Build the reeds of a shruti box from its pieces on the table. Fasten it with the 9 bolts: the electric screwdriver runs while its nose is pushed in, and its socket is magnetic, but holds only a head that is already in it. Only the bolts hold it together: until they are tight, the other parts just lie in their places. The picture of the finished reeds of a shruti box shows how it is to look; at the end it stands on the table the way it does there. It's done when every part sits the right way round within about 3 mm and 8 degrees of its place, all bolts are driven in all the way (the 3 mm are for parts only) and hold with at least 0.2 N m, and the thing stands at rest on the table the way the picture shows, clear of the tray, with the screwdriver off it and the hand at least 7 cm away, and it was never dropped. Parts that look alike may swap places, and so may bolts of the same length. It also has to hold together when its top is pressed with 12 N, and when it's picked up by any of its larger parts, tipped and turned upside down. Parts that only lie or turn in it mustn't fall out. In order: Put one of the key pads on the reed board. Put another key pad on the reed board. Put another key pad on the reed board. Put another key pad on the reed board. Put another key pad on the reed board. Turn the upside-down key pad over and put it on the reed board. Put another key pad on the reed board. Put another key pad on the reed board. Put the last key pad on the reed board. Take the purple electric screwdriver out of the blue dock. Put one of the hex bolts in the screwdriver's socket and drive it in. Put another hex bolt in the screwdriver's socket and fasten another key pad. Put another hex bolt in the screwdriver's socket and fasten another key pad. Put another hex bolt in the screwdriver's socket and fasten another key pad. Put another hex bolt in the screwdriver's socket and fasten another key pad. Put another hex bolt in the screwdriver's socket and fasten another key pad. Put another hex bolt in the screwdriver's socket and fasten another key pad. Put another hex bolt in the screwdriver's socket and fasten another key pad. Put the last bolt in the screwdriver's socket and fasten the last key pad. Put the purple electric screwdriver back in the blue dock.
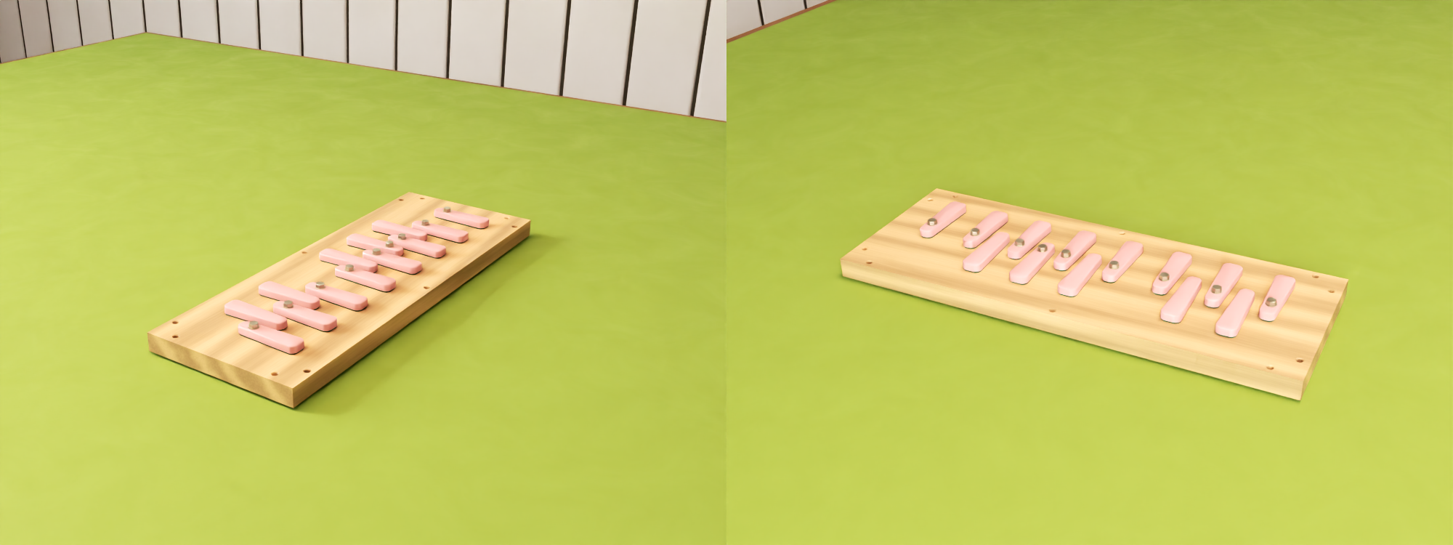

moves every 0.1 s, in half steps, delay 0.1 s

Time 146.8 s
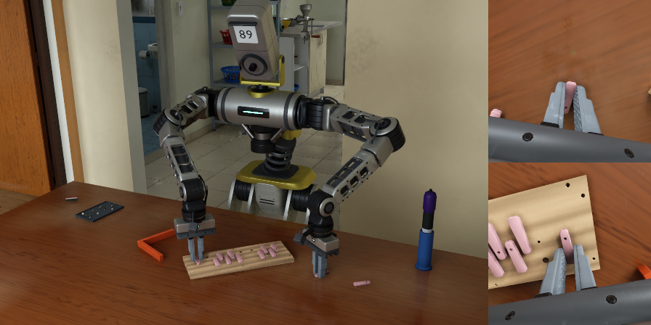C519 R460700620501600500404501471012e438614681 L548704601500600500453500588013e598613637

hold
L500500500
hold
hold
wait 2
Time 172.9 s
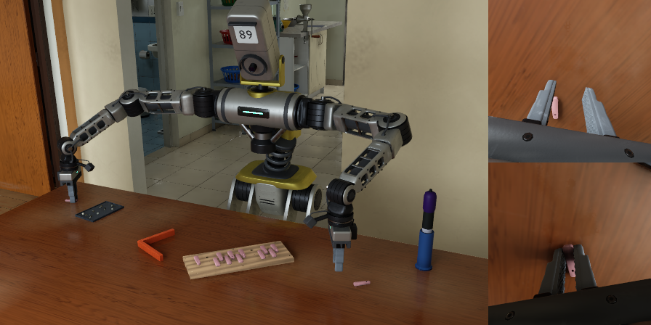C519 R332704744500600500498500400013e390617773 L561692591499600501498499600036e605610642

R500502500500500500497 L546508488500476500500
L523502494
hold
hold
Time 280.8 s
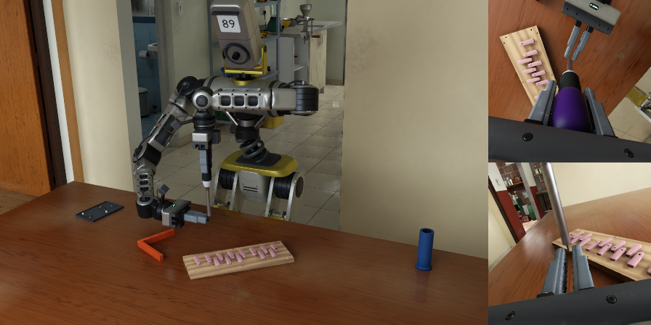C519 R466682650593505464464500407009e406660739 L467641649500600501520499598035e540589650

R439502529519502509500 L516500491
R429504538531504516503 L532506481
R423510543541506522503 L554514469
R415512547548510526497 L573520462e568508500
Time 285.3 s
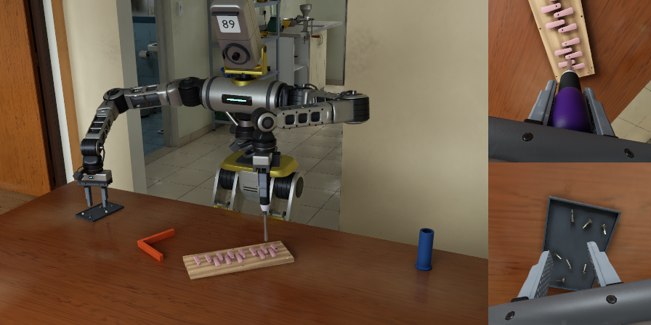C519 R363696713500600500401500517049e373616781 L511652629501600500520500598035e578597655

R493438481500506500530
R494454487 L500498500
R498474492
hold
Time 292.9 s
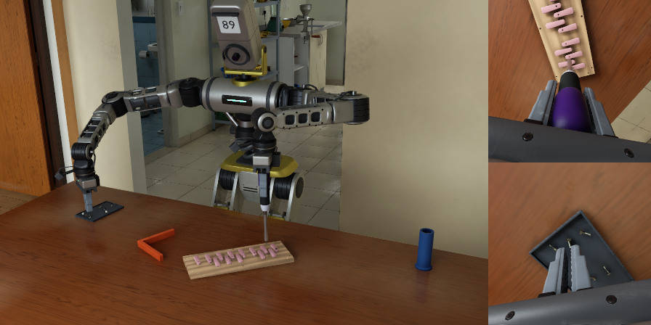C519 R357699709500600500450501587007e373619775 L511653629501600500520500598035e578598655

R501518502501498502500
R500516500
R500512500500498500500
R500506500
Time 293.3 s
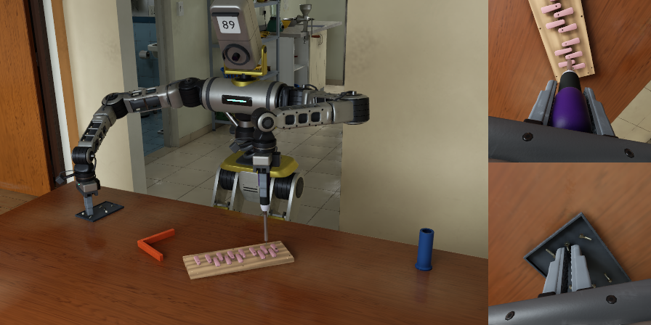C519 R357703710500600500449500586007e373620774 L511653629501600500520500598035e578598655

R500502500
R500502500500500500497
hold
hold
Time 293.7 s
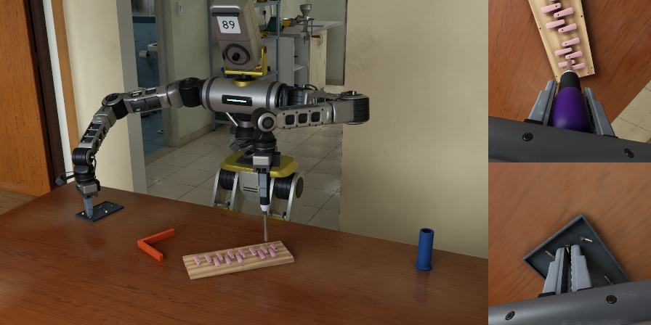C519 R357703710500600500448500585002e373620774 L511653629501600500520500598035e578598655

hold
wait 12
L500506500
L498514501e499498498
L498520499
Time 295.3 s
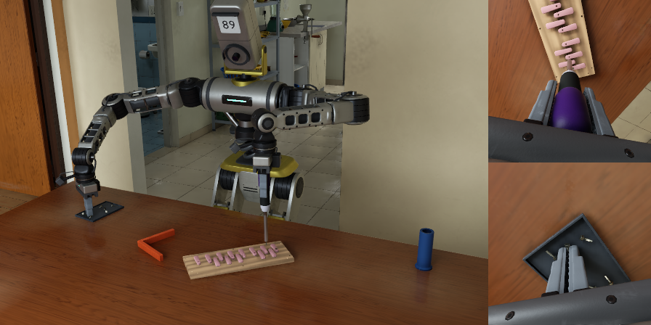C519 R357703710500600500448500585002e373620774 L511654629501600501520499598035e578598655

L496522499
L498518499
L498506499
L499502498
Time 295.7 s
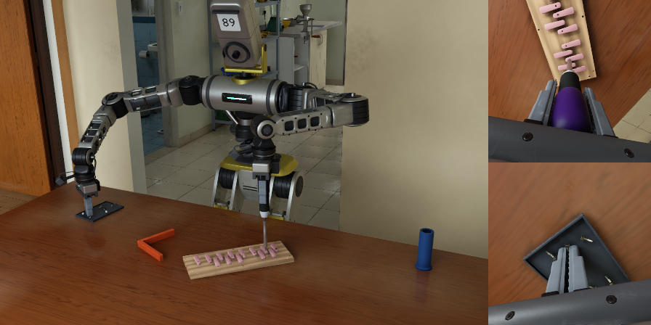C519 R357703710500600500448500585002e373619773 L510658629501600500520500598035e577599655

L502500499
L502500501
hold
L501500502
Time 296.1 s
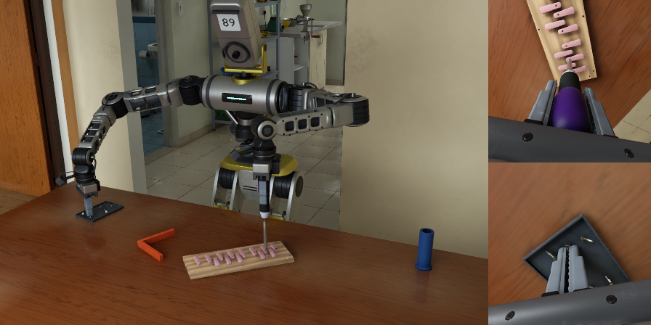C519 R357703710500600500448500585002e373619773 L510658629500600500520500598035e577599655

L499500502
hold
L496502501
hold
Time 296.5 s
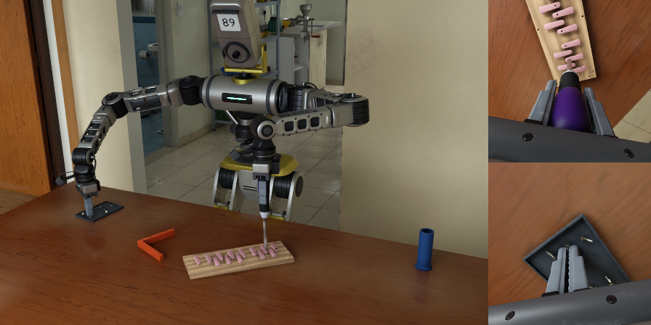C519 R357703710500600500448500585002e373619773 L510658629501600500520500598035e577599655

L499498498
L499498498
hold
L500500500
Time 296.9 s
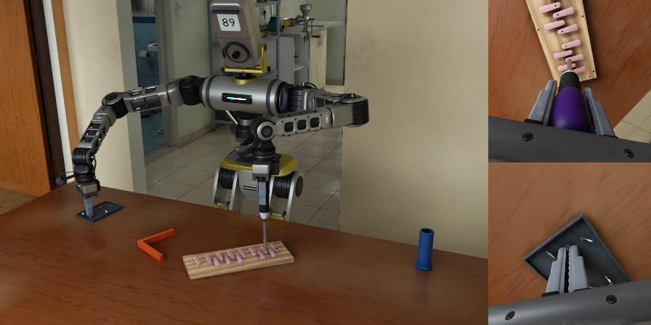C519 R357703710500600500448500585002e373619773 L510659629501600500520499598035e577599655

hold
L501500502
hold
hold
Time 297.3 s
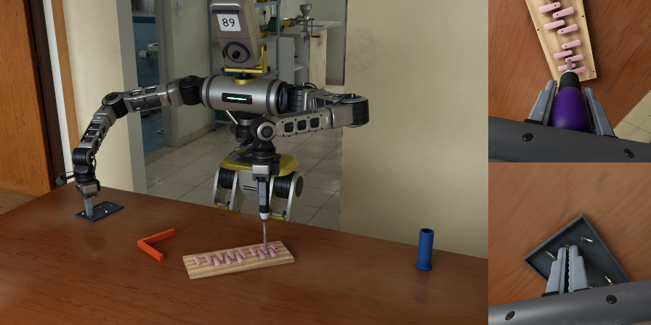C519 R357703710500600500448500585002e373619773 L510659629501600500520500598035e577599655

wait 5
L498500499
L498502499
hold
L500502500
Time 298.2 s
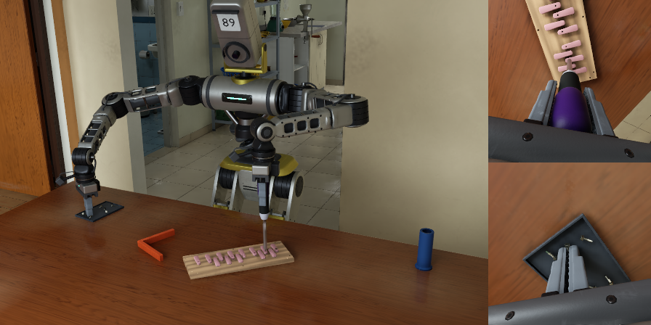C519 R357703710500600500448500585002e373619773 L510659629501600500520500598035e577599654

hold
L501500502
hold
L499500504
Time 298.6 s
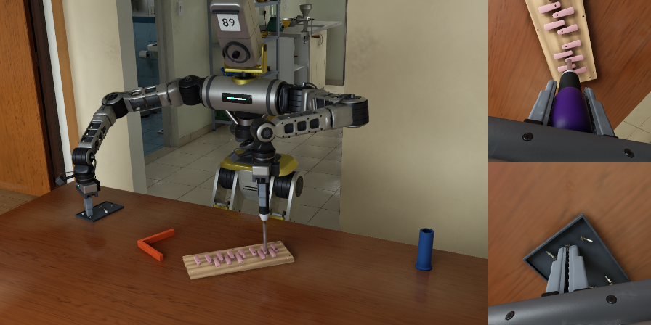C519 R357703710500600500448500585002e373619773 L510660629501600500520500598035e577599654

L499500502
L498500501
hold
L498500499
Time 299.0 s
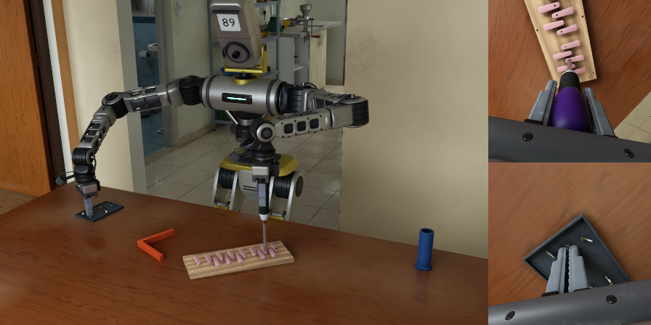C519 R357703710500600500448500585002e373619773 L510660629501600500520500598035e577599654

hold
L499500498
hold
L500500500
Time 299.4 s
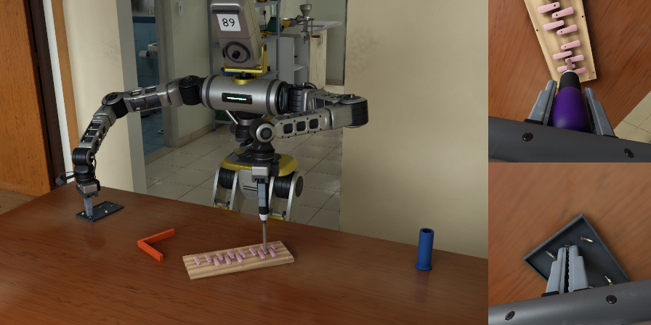C519 R357703710500600500448500585002e373619773 L510660629501600501520499598035e577599654

hold
L500500500
hold
hold
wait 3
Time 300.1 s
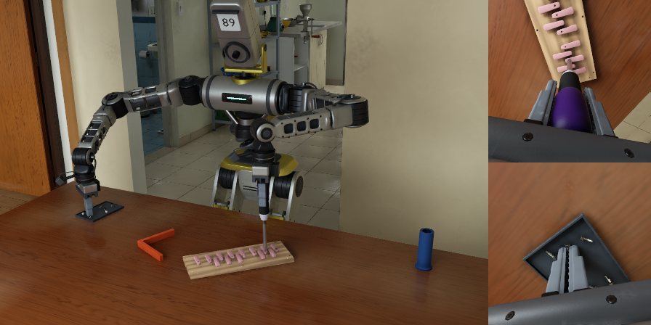C519 R357703710500600500448500585002e373619773 L510660629501600500520499598035e577600654

hold
hold
hold
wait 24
R500496500
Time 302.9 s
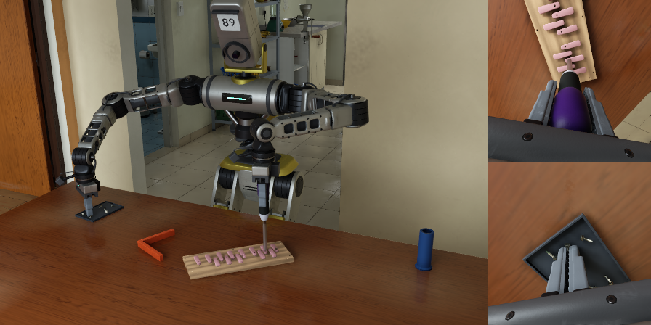C519 R357703710500600500448500585002e373619773 L510660629501600500520499598035e577600654

R500488500
R505474495499498498500 L500502500
R512464491499494498500
R530464473496482493500 L500506500
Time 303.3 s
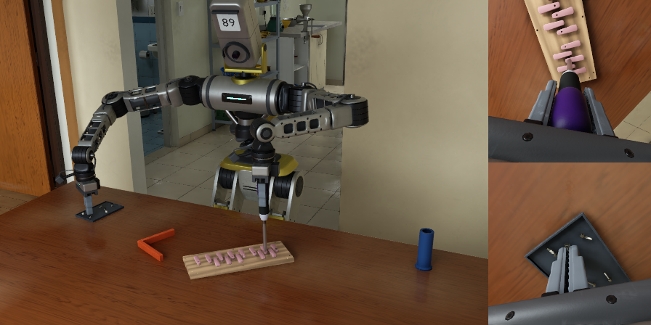C519 R357701709500600500447500585002e373618774 L510660629501600500520499598035e577600654

R550470454491470488500 L500510500
R568478436488460485500 L500514500
R578484429488454485500 L502516499
R582486428483452484500 L502518499
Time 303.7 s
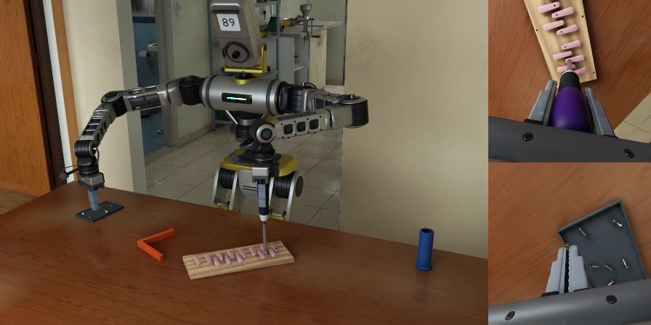C519 R366694701508600495432509573002e373618771 L510661629501600500520500598035e577600654

R581488431481452484500 L500520500
R579492431482454486500 L500520500
R577494432480456487500
R580494435478458487500
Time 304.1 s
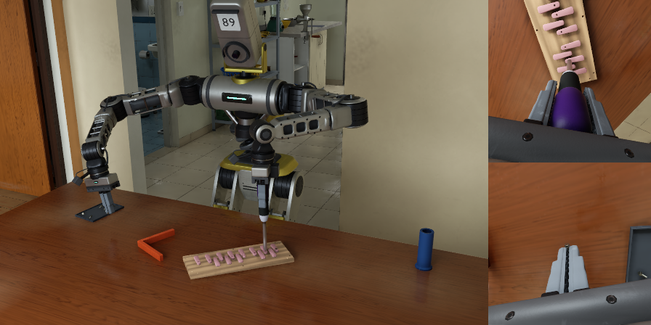C519 R384692686522597488413525543002e374621762 L510661629501600500520500598035e576600654

R582492437477458490500e511512458
R584494436477458490500
R582496435475460490500
R583498438473460491500
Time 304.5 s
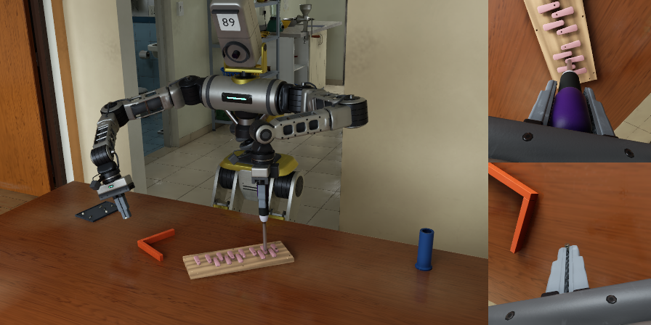C519 R401690672535592481407537508002e377624753 L510661629501600500520500598035e576600654

R582496441471460491500
R583496440469462492500
R585498438467462494500
R587500439465462495500
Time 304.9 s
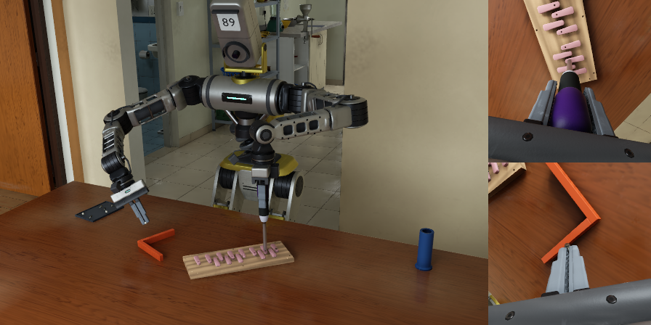C519 R419689659547584474413541473002e382630743 L510661629501600500520500598035e576600654

R590500441463462493500
R590502441461462494500
R592502440460464496500
R592504442458466499500
